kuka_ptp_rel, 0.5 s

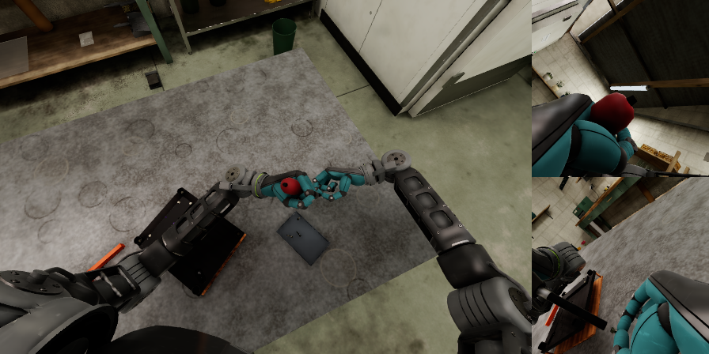R joints 54 27 -76 60 134 -83 -15, 435 -50 113, -92 29 -27, 36 90 -24, 0, tips 18 41 105, 19 53 107, 6 45 63, -10 43 56. L joints -4 11 -21 109 124 -63 -20, 339 -28 288, -55 -82 19, -77 39 -51, 0, tips 35 -65 102, 20 -39 67, 5 -38 67, -9 -35 61. Torso joints 358. Base. Camera 211 22 736, 33 14 -93, 40 -92 0

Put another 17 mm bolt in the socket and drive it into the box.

R: PTP_REL {A1 2.42, A2 -5.61, A3 -1.86, A4 -8.08, A5 -1.22, A6 -7.93, A7 -0.07}
L: SET_thumb({thumb_x 0.8, thumb_y 0.4, thumb_z 1.0})
L: SET_index({index_x 1.5, index_y -0.1, index_z 0.0})
